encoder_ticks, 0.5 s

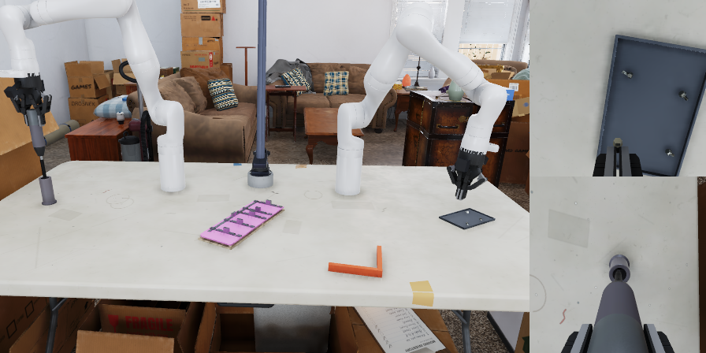R joints -24 26 65 89 -24 80 84, 232 -723 298, 0 0 -100, -11 -99 0, 38. L joints -20 44 58 111 -43 58 -31, 277 656 88, -4 -9 -100, 76 65 -8, 2. Camera 1581 91 585, -94 -4 -33, -5 100 0
1777,2345,2788,3058,1778,2963,3007,38,1826,2543,2712,3311,1556,2704,1696,2

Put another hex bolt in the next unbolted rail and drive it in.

1831,2364,2760,2956,1733,3088,2884,28,1854,2516,2654,3293,1641,2768,1801,0
